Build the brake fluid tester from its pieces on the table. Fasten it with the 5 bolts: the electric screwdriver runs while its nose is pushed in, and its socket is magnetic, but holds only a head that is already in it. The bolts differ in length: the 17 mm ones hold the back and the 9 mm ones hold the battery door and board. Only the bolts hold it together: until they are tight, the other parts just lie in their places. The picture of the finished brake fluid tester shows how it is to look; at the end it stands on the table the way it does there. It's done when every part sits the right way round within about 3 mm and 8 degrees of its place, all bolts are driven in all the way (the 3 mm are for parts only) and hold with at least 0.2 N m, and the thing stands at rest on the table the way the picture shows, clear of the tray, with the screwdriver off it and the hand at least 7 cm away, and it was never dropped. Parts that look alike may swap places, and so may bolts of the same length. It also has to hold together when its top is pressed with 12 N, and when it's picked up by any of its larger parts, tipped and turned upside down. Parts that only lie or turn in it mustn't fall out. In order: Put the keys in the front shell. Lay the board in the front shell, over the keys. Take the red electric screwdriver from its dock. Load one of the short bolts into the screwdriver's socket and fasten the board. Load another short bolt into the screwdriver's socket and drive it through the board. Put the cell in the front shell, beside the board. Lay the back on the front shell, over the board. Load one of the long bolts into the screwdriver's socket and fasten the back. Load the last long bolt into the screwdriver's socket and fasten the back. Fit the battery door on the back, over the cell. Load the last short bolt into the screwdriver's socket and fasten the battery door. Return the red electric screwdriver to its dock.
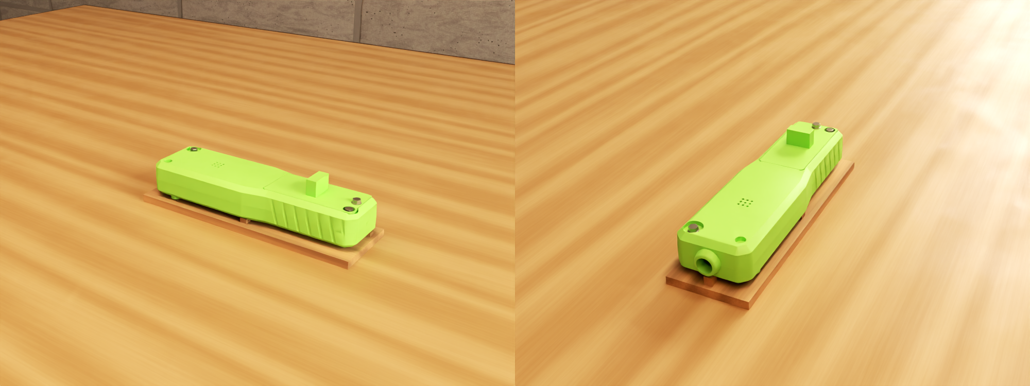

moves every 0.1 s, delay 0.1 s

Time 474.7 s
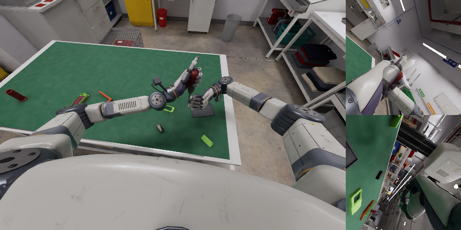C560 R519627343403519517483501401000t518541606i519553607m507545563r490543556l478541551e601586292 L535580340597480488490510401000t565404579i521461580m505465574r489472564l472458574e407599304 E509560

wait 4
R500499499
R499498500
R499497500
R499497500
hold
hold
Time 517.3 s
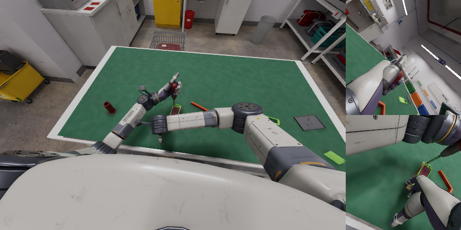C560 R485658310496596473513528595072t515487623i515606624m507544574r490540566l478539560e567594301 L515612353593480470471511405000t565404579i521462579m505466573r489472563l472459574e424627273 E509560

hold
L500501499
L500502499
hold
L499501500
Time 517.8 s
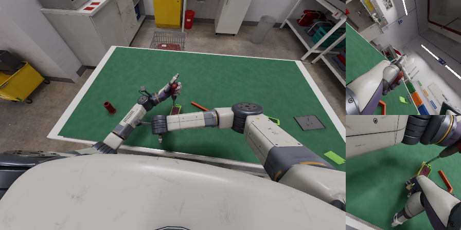C560 R485658310496596473513528595072t515487623i515606624m507544574r490540566l478539560e567594301 L515614353593480470471511405000t565404579i521462579m505466573r489472563l472459574e425627272 E509560

hold
L500501500
L500501500
L500502500
hold
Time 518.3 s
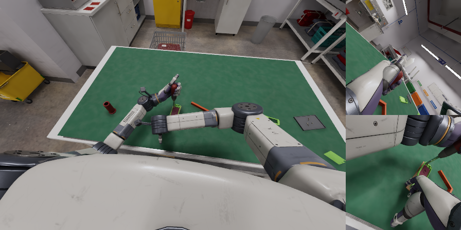C560 R485658310496596473513528595072t515487623i515606624m507544574r490540566l478539560e567594301 L515614353593480470471511405000t565404579i521462579m505466573r489472563l472459574e425627272 E509560

L500502500
hold
L500499500
hold
hold
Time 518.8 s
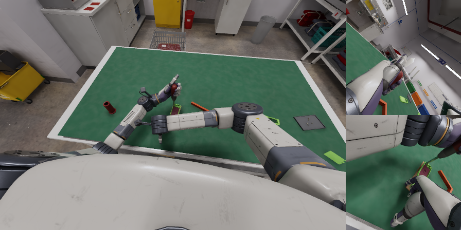C560 R485658311496596473513528595072t515487623i515606624m507544574r490540566l478539560e567594301 L515615353593480470471511405000t565404579i521462579m505466573r489472563l472459574e425627272 E509560

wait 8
L500500499
L500501499
L500503499
L500504499
L500505499
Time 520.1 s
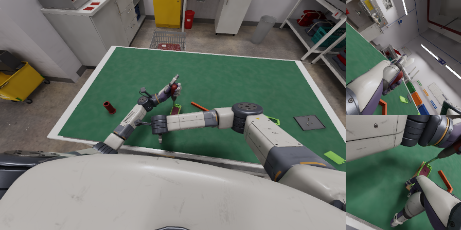C560 R485658311496596473513528595072t515487623i515605624m507544574r490540566l478539560e567594301 L515615353593480469471511405000t565404579i521462579m505466573r489472563l472459574e426627272 E509560

L500505500r500500497
L499505500
L499505500
hold
hold
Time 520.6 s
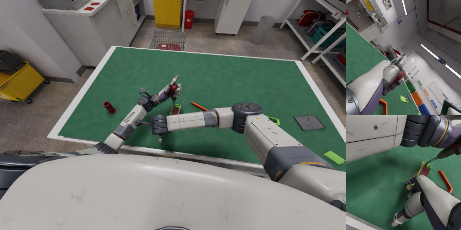C560 R485658311496596473513528595072t515487623i515605624m507544574r490540566l478539560e567594301 L515616353593480469471512405000t565404579i521462579m505466573r489472563l472459574e426628272 E509560

hold
L500505501
hold
hold
hold
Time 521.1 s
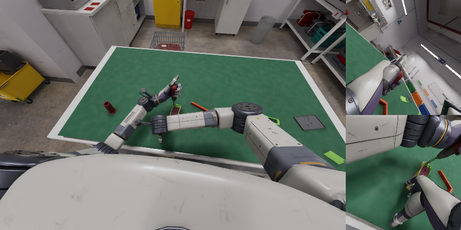C560 R485658311496596473513528595072t515487623i515605624m507544574r490540566l478539560e567594301 L515616353593480469471512405000t565404579i521462579m505466573r489472563l472459574e426628272 E509560

L500505501
hold
L499505500
L499505500r500499497
hold
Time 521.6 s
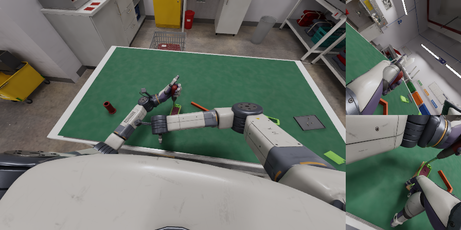C560 R485658311496596473513527595072t515487623i515605624m507544574r490540566l478539560e567594301 L515616353593481469471512405000t565404579i521462579m505466573r489472563l472459574e426628272 E509560

L500505500
L500506500
hold
hold
L499505500
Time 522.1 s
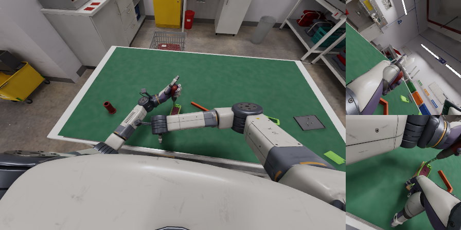C560 R485658311496596473513527595072t515487623i515605624m507544574r490540566l478539560e567594301 L515616353593481469471512405000t565404579i521462579m505466573r489472563l472459574e426628272 E509560

hold
hold
L499505501
L499506501
hold
